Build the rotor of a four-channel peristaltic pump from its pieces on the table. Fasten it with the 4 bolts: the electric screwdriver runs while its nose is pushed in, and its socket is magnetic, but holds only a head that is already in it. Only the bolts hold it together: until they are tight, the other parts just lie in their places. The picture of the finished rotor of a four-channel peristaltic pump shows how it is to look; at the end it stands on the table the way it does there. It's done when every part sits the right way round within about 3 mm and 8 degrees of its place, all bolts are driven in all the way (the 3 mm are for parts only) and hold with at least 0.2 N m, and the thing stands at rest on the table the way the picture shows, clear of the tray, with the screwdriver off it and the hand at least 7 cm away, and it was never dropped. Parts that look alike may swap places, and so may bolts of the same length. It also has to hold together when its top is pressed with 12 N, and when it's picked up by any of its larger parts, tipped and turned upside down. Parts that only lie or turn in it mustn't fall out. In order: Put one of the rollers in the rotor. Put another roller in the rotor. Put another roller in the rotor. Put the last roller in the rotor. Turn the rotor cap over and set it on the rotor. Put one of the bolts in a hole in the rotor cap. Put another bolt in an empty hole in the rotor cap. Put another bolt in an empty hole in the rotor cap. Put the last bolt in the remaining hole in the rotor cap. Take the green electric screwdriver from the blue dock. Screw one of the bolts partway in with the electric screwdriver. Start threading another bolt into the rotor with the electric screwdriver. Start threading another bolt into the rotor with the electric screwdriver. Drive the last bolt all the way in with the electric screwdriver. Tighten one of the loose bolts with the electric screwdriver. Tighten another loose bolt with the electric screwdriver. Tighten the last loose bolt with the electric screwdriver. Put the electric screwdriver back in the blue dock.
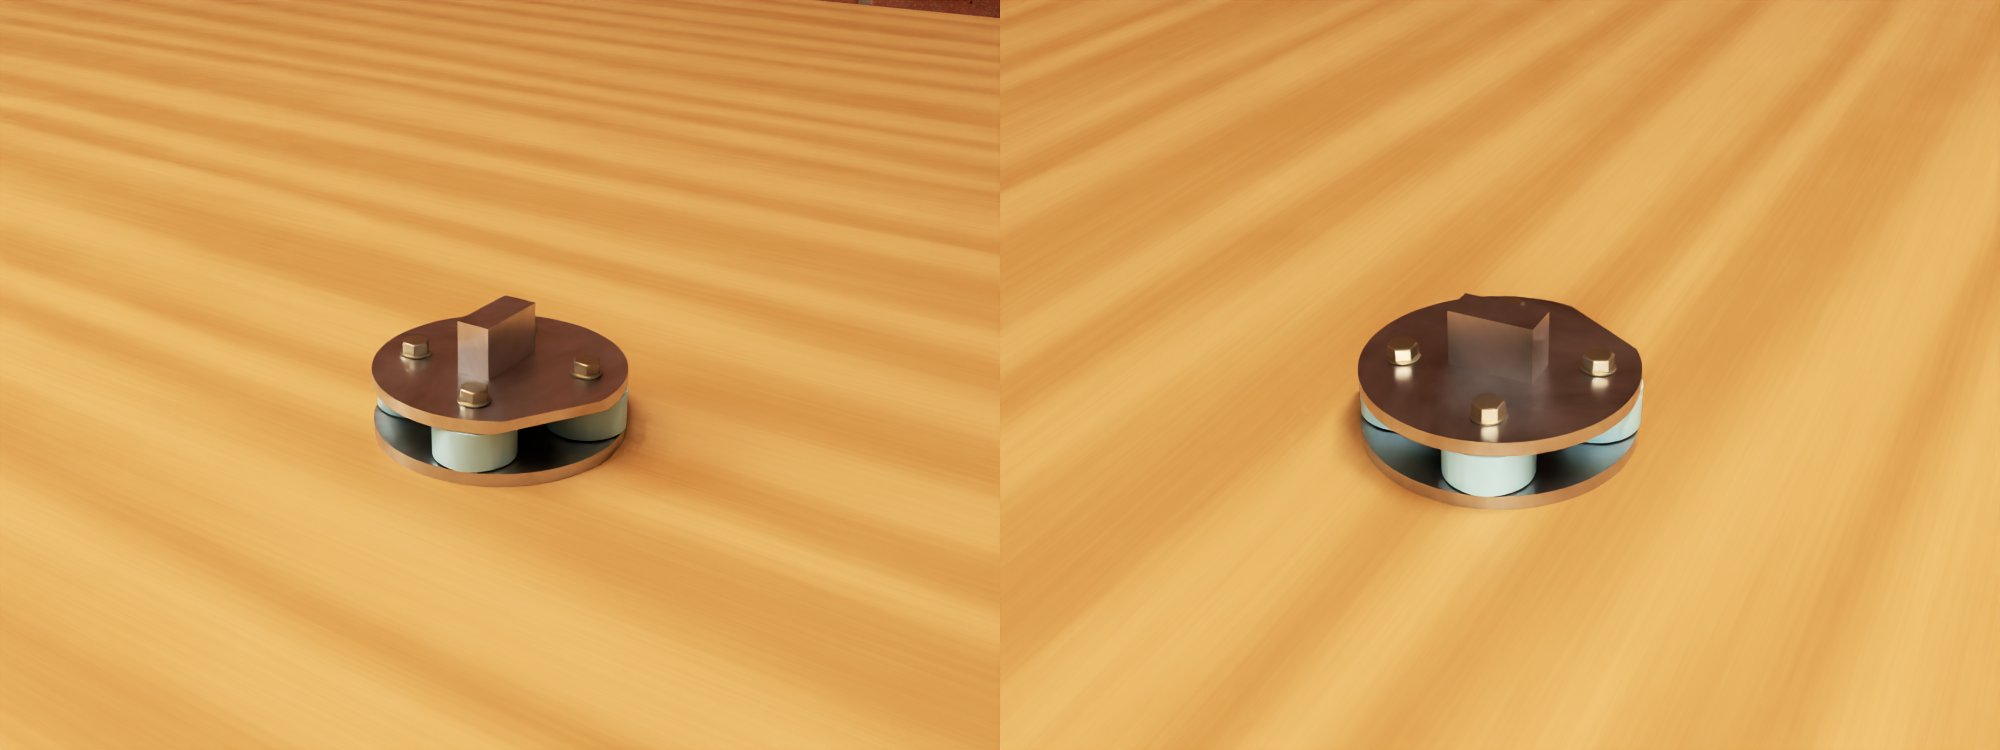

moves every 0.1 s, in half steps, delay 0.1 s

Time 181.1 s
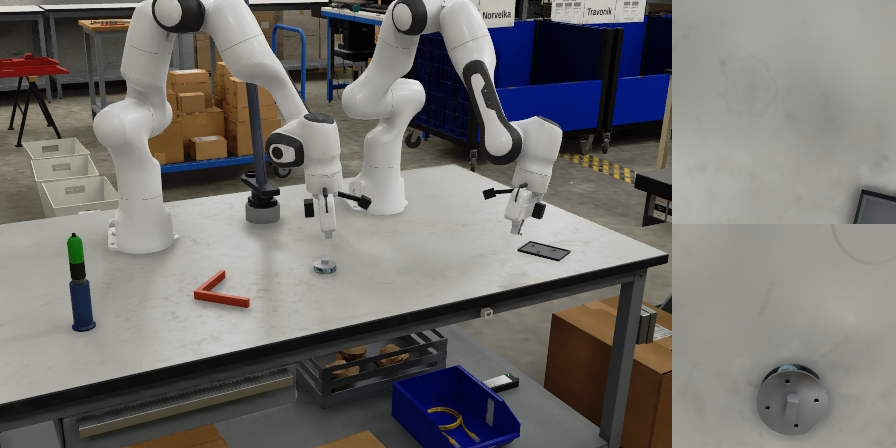C520 R498665688510599504509503400013e416535713 L614672711476597490548521585002e561540766

R517440507505470482500 L448490494483530510500
R517442507505472482500 L451490494482530512500
R516446508503472481500 L450490495482530512500
R517452507502472479500 L447492496482530509500
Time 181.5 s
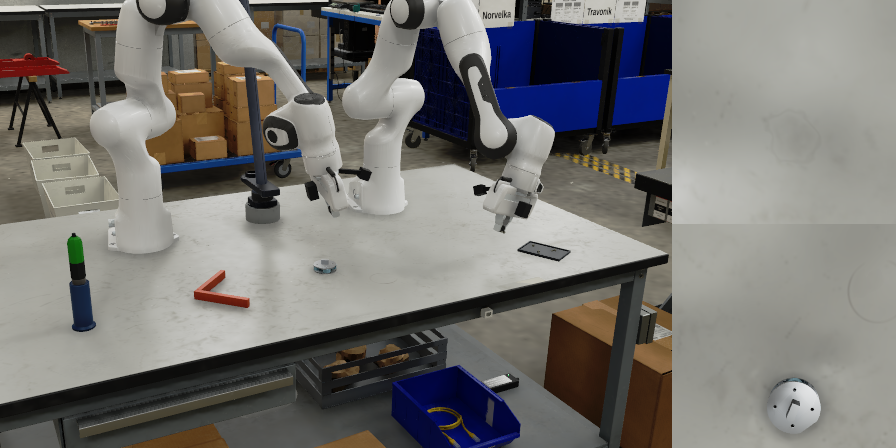C520 R501652690522597511531504405013e407531714 L603670710466593484564535568002e560537770

R520468509501478484500 L448490494480528508500
R522482510500486490500 L447490493479528510500
R517500511499492494500 L447490493479528510500
R510514507 L447494496478528507500
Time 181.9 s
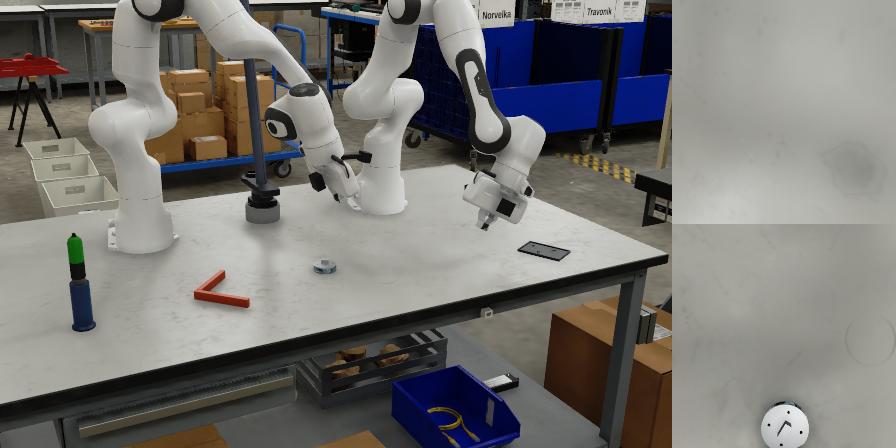C520 R505646692530594515545500411013e403529715 L592668708457588479574548547002e558535773

R505516503 L448492494478528507500
L450490492477526509500
L450490492476526508500
L448490494474526506500
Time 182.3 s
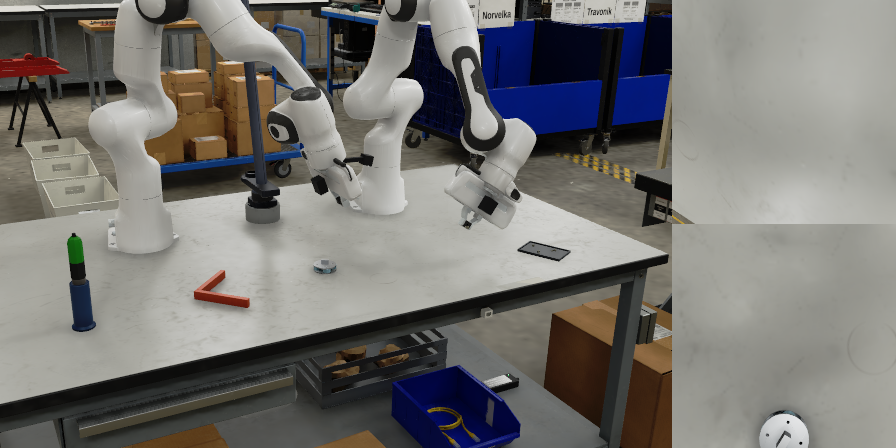C520 R506648693530594515546499411013e405530715 L581666707448581474579558521002e557534775

L448492494474524506500
L450492492474524506500
L450490492474524506500
L450488495473522504500
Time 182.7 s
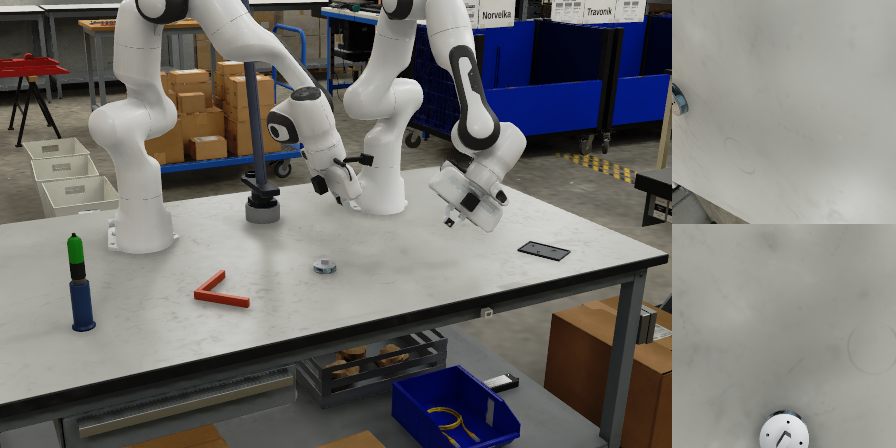C520 R506648693530594515546500411013e405530715 L570665705439573470578562494002e556533776

L452490496471522504500
L451490494471522504500
L451492494472520505500
L448492494471520504500
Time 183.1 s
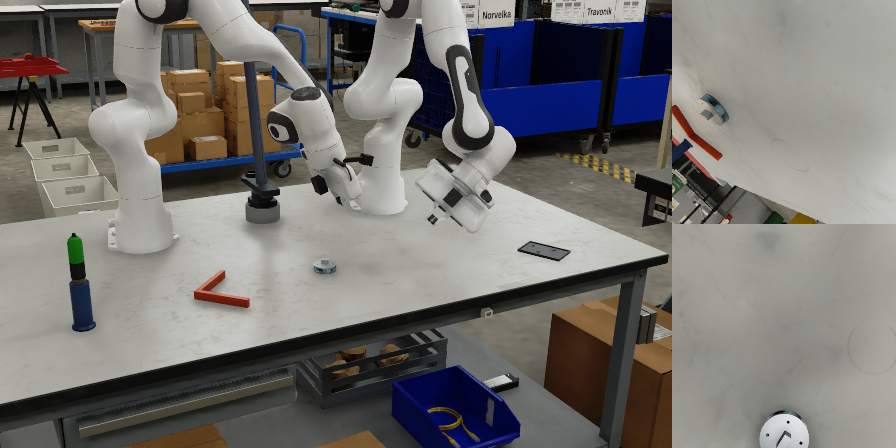C520 R506648693530594515546499411013e405530715 L559662704432565466574560468002e554532776

L450492495469520503500
L448490494469518503500
L448490494469518503500
L450490495469518503500
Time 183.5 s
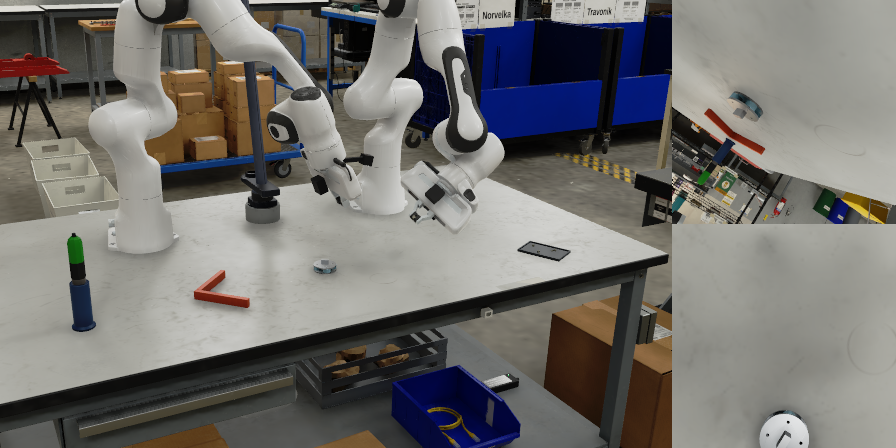C520 R506648693530594515546499411013e405530715 L548660702426556462566550445002e553532776

L450490495469516503500
L450490495467514502500
L448492494467514502500
L448492491467514502500
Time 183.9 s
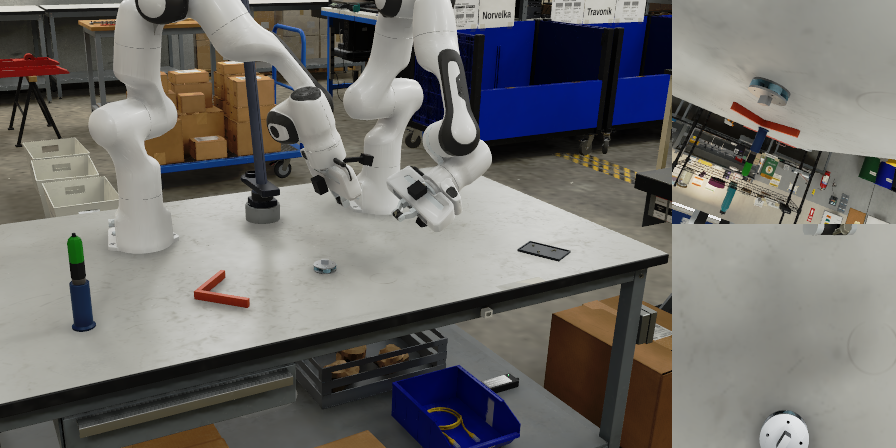C520 R506648693530594515546499411013e405530715 L537658701421546459558535426002e552532775

L443492491466514504500
L439492490464512503500
L436494488467510502500
L432496486470510501500
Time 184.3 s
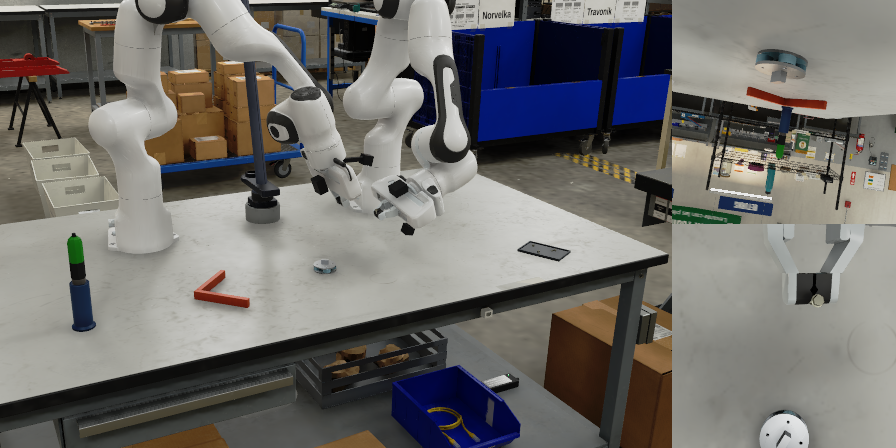C520 R506648693530594515546499411013e405530715 L525657698416534457550514415002e551533773

L438498485476506500500e486508478
L444500484483504500500
L457504485
L470506487497500501500
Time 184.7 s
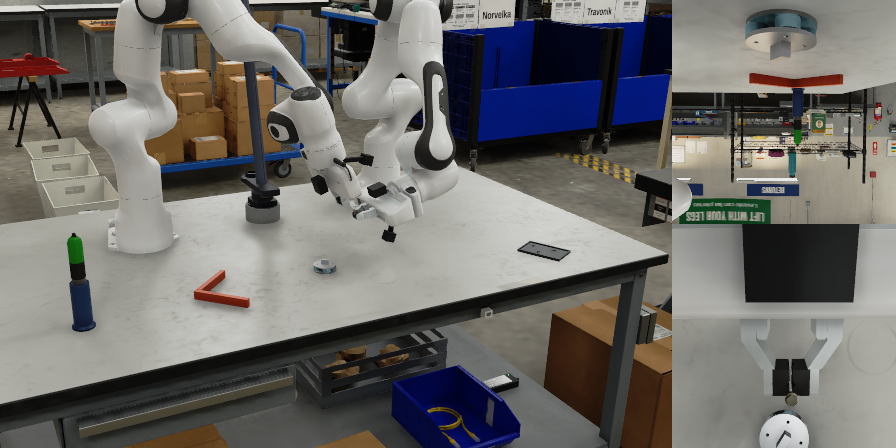C520 R506648693530594515546499411013e405530715 L512657695414527456546500411002e549535768

L486504493
L495502497
hold
hold
hold
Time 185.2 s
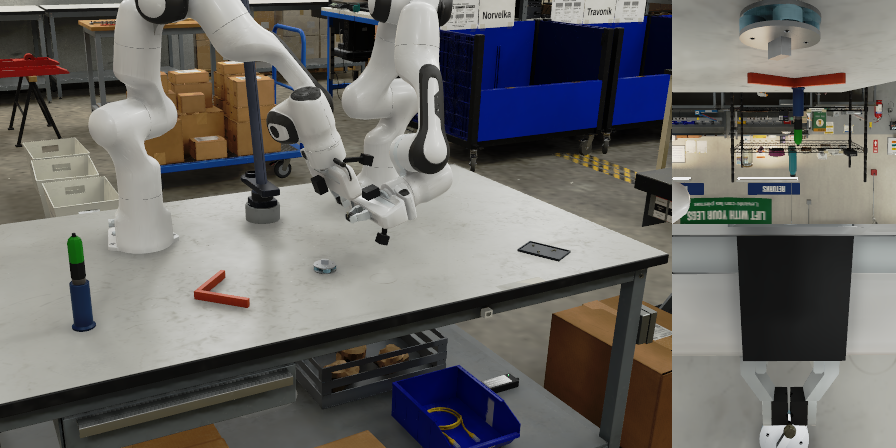C520 R506648693530594515546499411013e405530715 L509657693414527456546500411002e548536766

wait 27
R503508499
R506520499
R507526500
R509522501
R506516502
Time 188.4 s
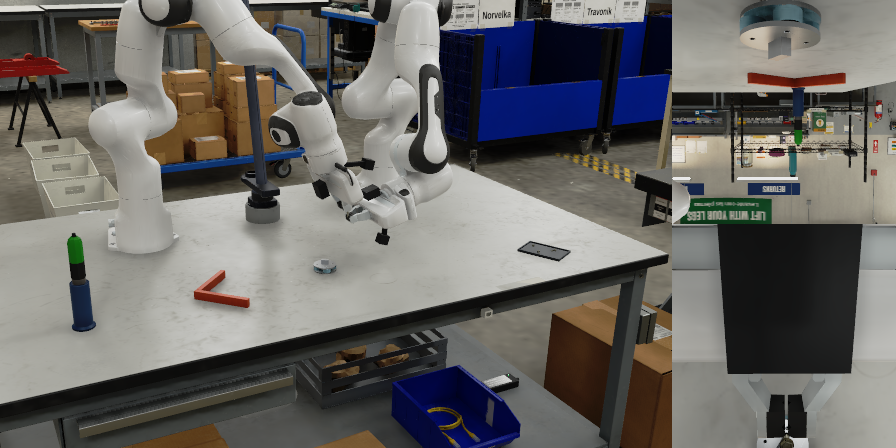C520 R507651693530594515546500411013e408532713 L509657693414527456546500411002e548536766

R504512501
R503506499
hold
hold
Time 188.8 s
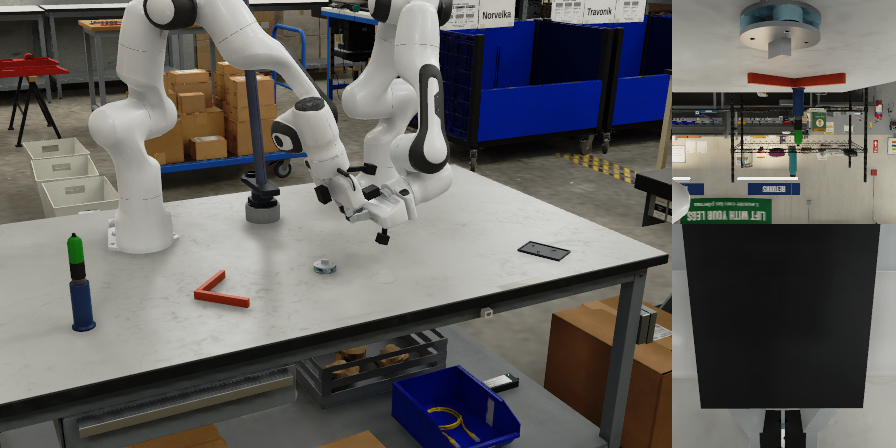C520 R508654693530594515546500411013e410533712 L509657693414527456546500411002e548536766

R500500500500500500487
hold
hold
hold
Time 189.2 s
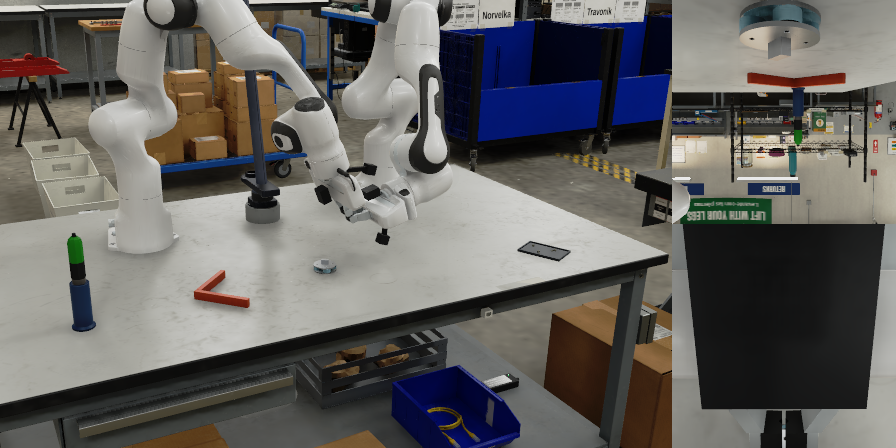C520 R508654693530594515546500411006e410533712 L509657693414527456546500411002e548536766

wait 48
L499500502500500500515
L499500502500500500508
hold
hold
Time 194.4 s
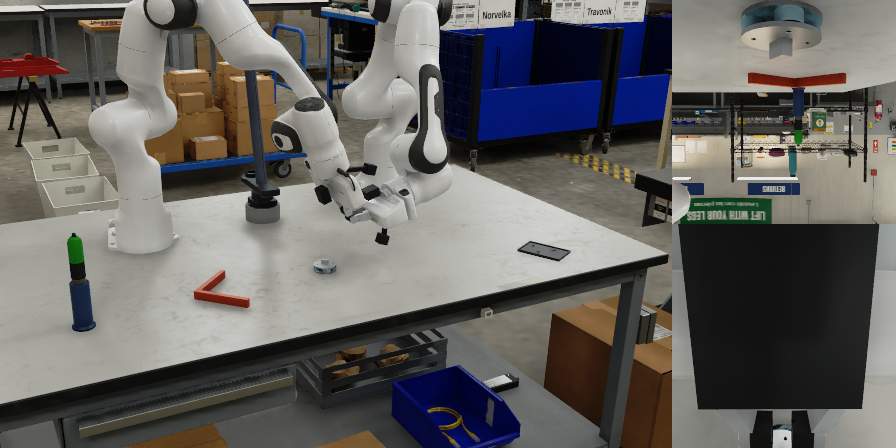C520 R508654693530594515546499411006e410533712 L509658694414527456546500411011e548536766

hold
hold
L509498504
L527490511
L551488520501500498500
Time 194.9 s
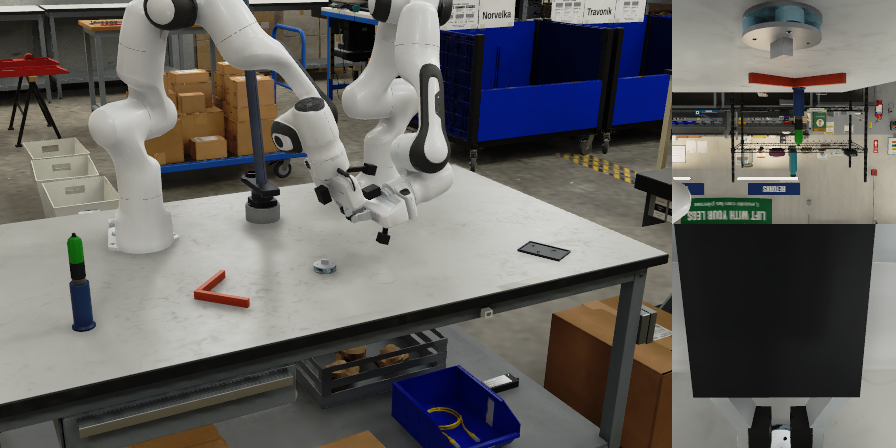C520 R508654693530594515546500411006e411533712 L510657694414527456546500411010e548536767

L576490527503502492500
R496504499500502500500 L593496527503502485503
R486514495500506500500 L600504524504502476503
R471530490502510501500 L602514521506504473496
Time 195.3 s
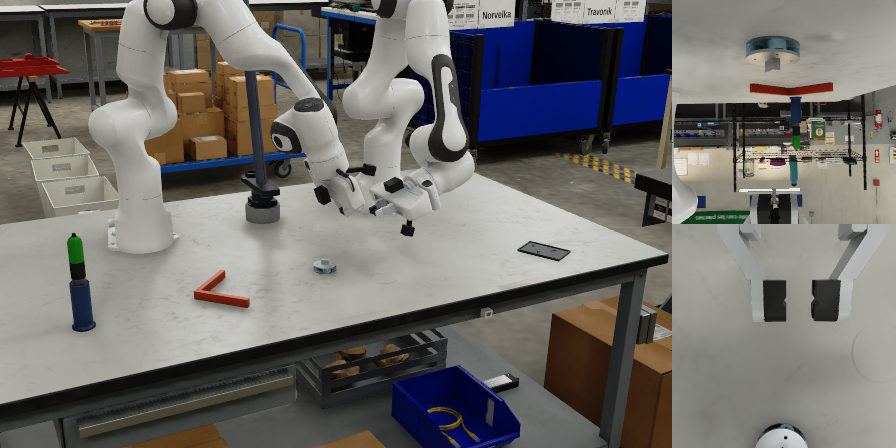C520 R508654693531594515545499411006e410533712 L527655700417534457545498411013e550533773

R452554485501514503500 L604518517507504471500
R441568480498518503500e522514486 L604522515509504470500
R440574479498520503500 L605522513508506467500
R446570480498520503500 L604524515508506467500
